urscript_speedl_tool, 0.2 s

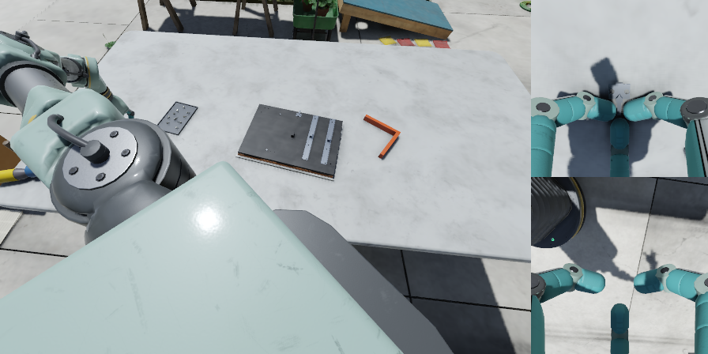R 499 350 -99, 0 100 -1, 87 0 -49, 30, tips 0 -23 133, 20 12 133, -20 12 132. L -485 619 561, 1 100 0, 22 0 98, 9, tips 0 13 133, 11 -6 133, -11 -6 133. Base. Head 50 59. Camera 1380, 0 85 52, 100 0 0

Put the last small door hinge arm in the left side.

speedl(in_tool([0.000, 0.000, 0.000, 0.00, 0.00, 0.00]), a=5) # right
rq_move(201) # right
set_thumb([0.000, 0.000, 0.000]) # right
set_index([0.000, 0.000, 0.000]) # right
set_middle([0.000, 0.000, 0.000]) # right
speedl(in_tool([0.002, -0.002, 0.008, 0.00, 0.00, 0.00]), a=5) # left
rq_move(238) # left
set_thumb([0.000, 0.000, 0.000]) # left
set_index([0.000, 0.000, 0.000]) # left
set_middle([0.000, 0.000, 0.000]) # left
set_base([0.000, 0.000, 0.00])
set_head([0.00, 0.00])
